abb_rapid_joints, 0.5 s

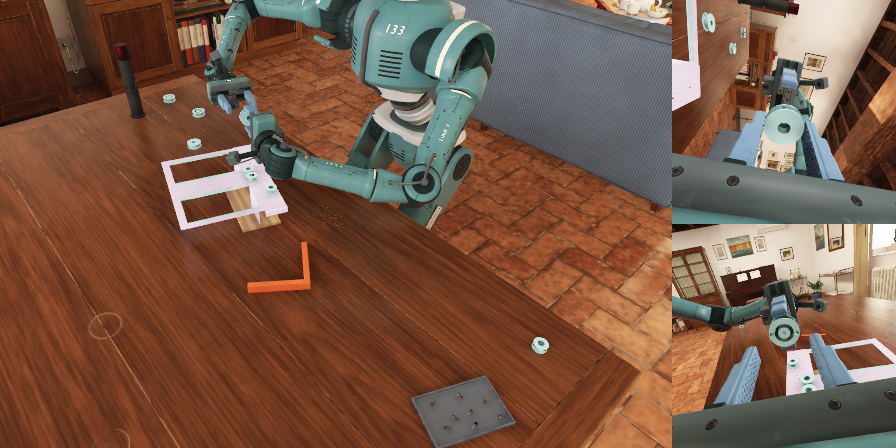R joints 82 75 -107 113 16 39 -126, 426 -154 975, 26 96 -1, 96 -26 2, 55. L joints 49 19 -53 83 -49 60 11, 444 -88 974, -26 -97 0, -5 1 100, 40. Torso joints 338. Base. Camera 1012 867 1554, -51 -57 -64, -76 65 2
T_ROB_R: MoveAbsJ [82.3,74.5,-107.3,113.2,15.9,38.6,-126.3], vmax, fine, tool0;
T_ROB_R: g_MoveTo 54.9;
T_ROB_L: MoveAbsJ [48.6,19.3,-52.7,83.4,-49.3,59.6,11.1], vmax, fine, tool0;
T_ROB_L: g_MoveTo 39.9;
Set_torso [337.8];
Set_base [0.0,0.0,0.0];

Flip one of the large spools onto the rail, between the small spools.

T_ROB_R: MoveAbsJ [99.8,89.3,-114.3,116.7,-24.6,44.9,-57.3], vmax, fine, tool0;
T_ROB_L: MoveAbsJ [57.9,24.1,-58.8,86.8,-62.8,63.2,6.8], vmax, fine, tool0;
T_ROB_L: g_MoveTo 37.5;
Set_base [0.1,0.0,0.0];
